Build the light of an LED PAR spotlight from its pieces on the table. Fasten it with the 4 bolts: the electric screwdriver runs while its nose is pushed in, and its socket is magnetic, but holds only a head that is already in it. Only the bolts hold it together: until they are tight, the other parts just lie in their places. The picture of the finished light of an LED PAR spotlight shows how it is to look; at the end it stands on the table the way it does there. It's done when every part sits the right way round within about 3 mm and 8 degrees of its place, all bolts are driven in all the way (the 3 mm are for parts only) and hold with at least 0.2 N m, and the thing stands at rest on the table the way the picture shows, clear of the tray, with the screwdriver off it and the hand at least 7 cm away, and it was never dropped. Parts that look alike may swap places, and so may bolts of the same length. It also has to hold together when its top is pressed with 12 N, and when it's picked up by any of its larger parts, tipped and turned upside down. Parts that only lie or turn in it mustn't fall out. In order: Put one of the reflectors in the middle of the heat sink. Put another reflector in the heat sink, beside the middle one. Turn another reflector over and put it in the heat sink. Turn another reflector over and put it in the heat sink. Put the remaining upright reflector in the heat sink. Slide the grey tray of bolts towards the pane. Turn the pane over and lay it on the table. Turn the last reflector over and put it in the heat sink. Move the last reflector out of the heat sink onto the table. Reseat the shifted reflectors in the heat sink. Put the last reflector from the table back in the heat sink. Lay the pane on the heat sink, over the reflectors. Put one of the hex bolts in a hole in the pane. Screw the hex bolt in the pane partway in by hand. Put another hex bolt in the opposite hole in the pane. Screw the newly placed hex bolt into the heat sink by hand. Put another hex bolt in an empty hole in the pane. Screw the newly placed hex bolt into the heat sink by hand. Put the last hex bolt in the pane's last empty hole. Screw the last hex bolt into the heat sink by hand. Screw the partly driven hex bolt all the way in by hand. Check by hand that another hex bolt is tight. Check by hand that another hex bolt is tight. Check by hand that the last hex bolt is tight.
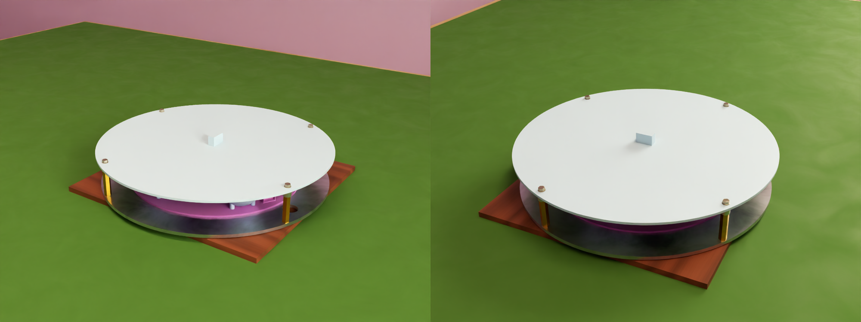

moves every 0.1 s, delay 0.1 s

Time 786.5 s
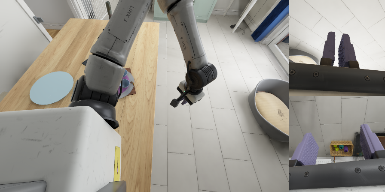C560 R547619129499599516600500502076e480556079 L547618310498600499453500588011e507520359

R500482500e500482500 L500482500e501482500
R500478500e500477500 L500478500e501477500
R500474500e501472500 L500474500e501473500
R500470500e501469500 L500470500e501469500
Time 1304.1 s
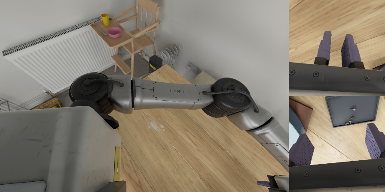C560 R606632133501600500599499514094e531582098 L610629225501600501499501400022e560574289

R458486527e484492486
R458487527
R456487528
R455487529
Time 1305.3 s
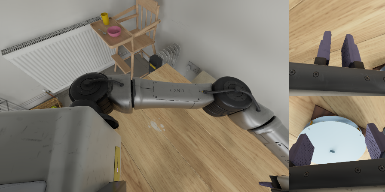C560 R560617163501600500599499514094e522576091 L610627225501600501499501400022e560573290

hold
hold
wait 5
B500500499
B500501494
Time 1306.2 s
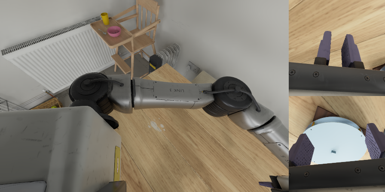C560 R560616164501600500599499514094e522576092 L610627225501600501499501400022e560573290

B501501488
B503501481
B503502474
B503503468
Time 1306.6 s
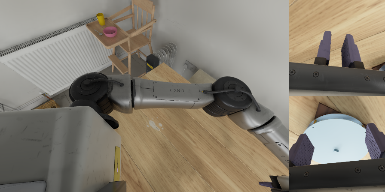C560 R560616163501600500599499514094e522576092 L610627225501600501499501400022e560573290

B504503462
B506504456
R501499499 B506506449
B507507444
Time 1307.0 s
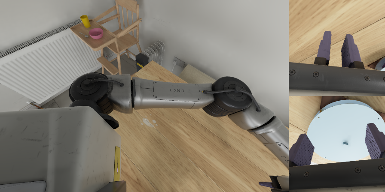C560 R560616163501600500599499514094e522576092 L610627225501600501499501400022e560573290

B507507440
B508508435
B508509431
B508510427
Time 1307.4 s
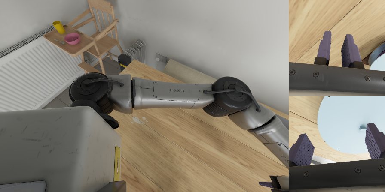C560 R560616163501600500599499514094e522576091 L610627225501600501499501400022e560573289

B508512422
B508513419
B508514417
B508515415
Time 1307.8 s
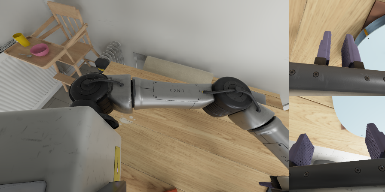C560 R560616163501600500599499514094e522576091 L610627225501600501499501400022e560573289

B507517412
B505518411
B504518410
B504518411
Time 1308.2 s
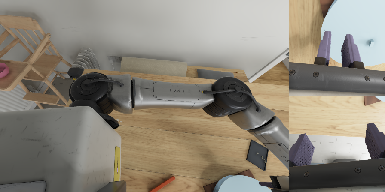C560 R560616164501600500599499514094e522576091 L610628225501600501499501400022e560573289

B503518410
B501518411
B500518412
B499517415
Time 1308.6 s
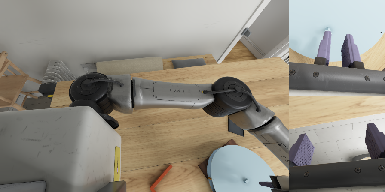C560 R560616163501600500599499514094e522576092 L610628225501600501499501400022e560573289

B498516417
B497515420
B496514423
B496513426
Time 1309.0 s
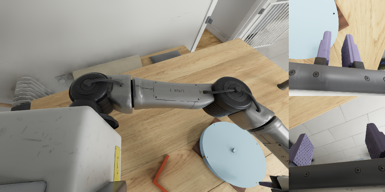C560 R560616163501600500599499514094e522576091 L610627225501600501499501400022e560573289

B496511430
B495510435
B495509440
B496508445
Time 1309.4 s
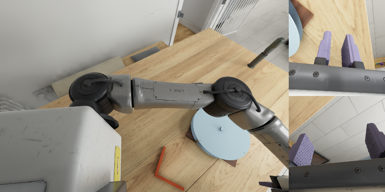C560 R560616163501600500599499514094e522576092 L610627225501600501499501400022e560573290

B496506451
B496505456
B497504462
B498504468
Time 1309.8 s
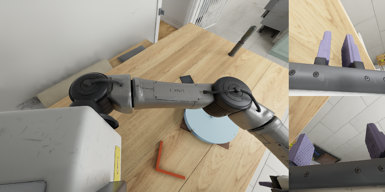C560 R560616163501600500599499514094e522576092 L610627225501600501499501400022e560573290

B498503475
B498502482
B499501488
hold
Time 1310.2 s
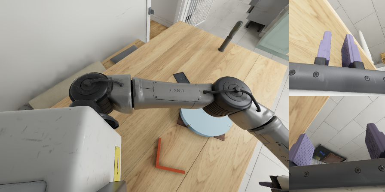C560 R560616163500600500599499514094e522576092 L610628225501600501499501400022e560573290

hold
hold
hold
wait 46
L498500504500500500540
